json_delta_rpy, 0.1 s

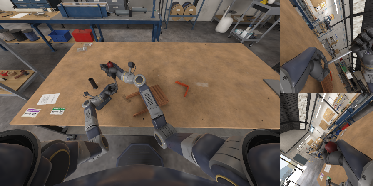R 508 226 343, -23 97 2, 97 23 6, 0, tips 35 66 102, 20 38 68, 5 37 68, -9 32 64, -22 31 61. L 521 152 167, 0 -98 20, -100 0 0, 0, tips 17 -41 106, 19 -53 108, 7 -45 63, -10 -43 56, -22 -41 51. Base. Head 0 55. Camera 106 1 698, 57 0 -82, 0 -100 0

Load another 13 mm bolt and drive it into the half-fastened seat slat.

{"right": {"position": {"x": -0.1, "y": -0.5, "z": 1.5}}}
